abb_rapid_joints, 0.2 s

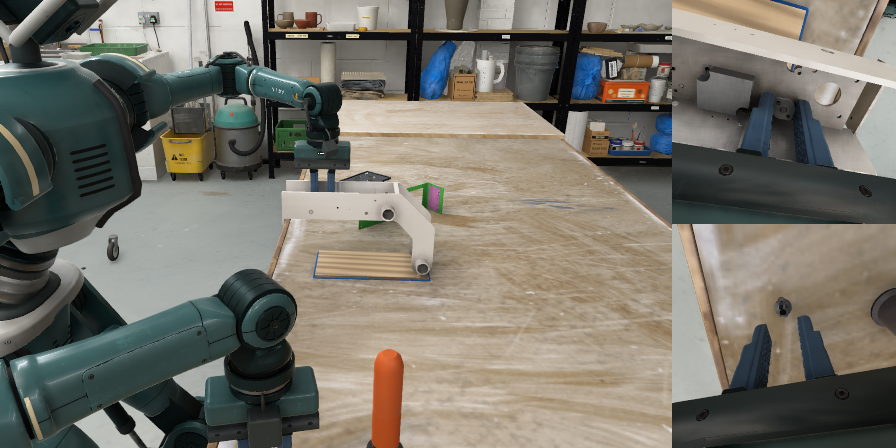R joints 45 65 -50 111 -107 94 -65, 407 -333 68, 0 0 -100, 97 24 0, 26. L joints 96 68 -97 112 -89 88 -45, 415 317 144, 0 1 -100, -100 -2 0, 19. Torso joints 340. Base. Camera 509 -793 560, -6 92 -39, 100 6 0
T_ROB_R: MoveAbsJ [45.1,65.4,-50.5,110.8,-107.0,93.5,-65.2], vmax, fine, tool0;
T_ROB_R: g_MoveTo 25.7;
T_ROB_L: MoveAbsJ [95.8,67.7,-97.5,111.5,-88.8,87.6,-45.4], vmax, fine, tool0;
T_ROB_L: g_MoveTo 19.5;
Set_torso [339.6];
Set_base [0.0,0.0,0.0];

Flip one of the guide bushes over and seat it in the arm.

T_ROB_L: MoveAbsJ [95.5,67.7,-97.6,111.5,-89.0,87.3,-45.3], vmax, fine, tool0;
T_ROB_L: g_MoveTo 0.3;
Set_base [-0.2,0.0,0.0];
